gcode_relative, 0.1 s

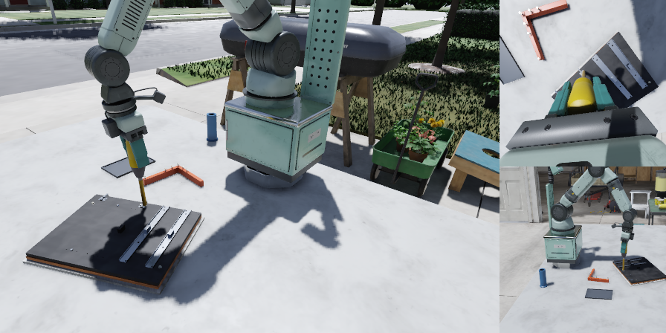R 402 -135 168, -15 2 -99, 16 99 0, 39. Camera 778 489 527, -70 -53 -48, -61 79 3

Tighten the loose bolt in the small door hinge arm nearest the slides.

G91 G1 X0.0 Y0.0 Z0.0 A0.0 B0.0 C0.0 S29.6
